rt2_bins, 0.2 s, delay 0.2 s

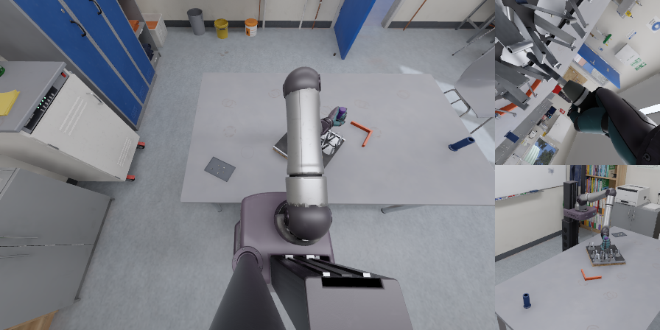R 574 -355 174, -2 -100 -6, 99 -1 -11, 0, tips 35 64 103, 20 37 69, 5 35 69, -9 31 65, -22 30 62. Base. Camera 4 154 846, 41 1 -91, 1 -100 0

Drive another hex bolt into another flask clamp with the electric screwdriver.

0 128 129 128 128 128 128 255 128 128 128 128 128 128 128 128 128 128 128 128 128 128 128 128 128 128
